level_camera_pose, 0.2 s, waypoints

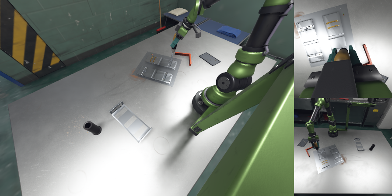R 185 377 673, -32 92 20, 42 -5 90, 37. Camera 531, 0 85 52, 100 0 0
R546594418468592520542495590037

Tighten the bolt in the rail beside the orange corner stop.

R548594419464591519543497590028
